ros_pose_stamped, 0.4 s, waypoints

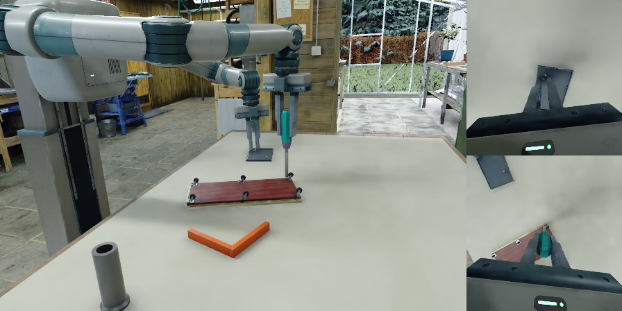R 710 38 922, 0 0 -100, 96 -28 0, 28. L 528 319 787, 7 -8 -99, 89 46 2, 16. Base. Camera 882 -897 1156, -33 89 -30, 94 33 -5
right_pose: {position: {x: 0.7098, y: 0.0378, z: 0.9223}, orientation: {x: 0.800, y: 0.600, z: 0.000, w: 0.001}}
right_gripper: {position: 0.0281}
left_pose: {position: {x: 0.5281, y: 0.3194, z: 0.7873}, orientation: {x: 0.519, y: 0.853, z: -0.016, w: 0.048}}
left_gripper: {position: 0.0156}
base: {forward: 0.0000, left: 0.0000, turn_left: 0.000}

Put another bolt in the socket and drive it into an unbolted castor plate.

right_pose: {position: {x: 0.7097, y: 0.0379, z: 0.9228}, orientation: {x: 0.800, y: 0.600, z: -0.001, w: 0.001}}
right_gripper: {position: 0.0002}
left_pose: {position: {x: 0.5322, y: 0.3192, z: 0.7856}, orientation: {x: 0.314, y: 0.946, z: -0.024, w: 0.073}}
left_gripper: {position: 0.0126}
base: {forward: 0.0000, left: 0.0001, turn_left: 0.000}
